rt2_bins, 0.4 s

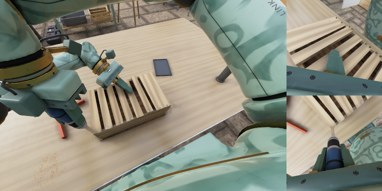R 342 90 223, -18 10 -98, -49 -87 0, 32. L 460 -79 96, -63 -53 -57, -64 77 0, 0. Base. Head -24 57. Camera 194 -28 456, 50 -22 -84, -41 -91 0

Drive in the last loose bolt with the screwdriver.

0 128 128 127 128 128 128 204 128 128 128 128 128 128 255 128 128 128 128 128
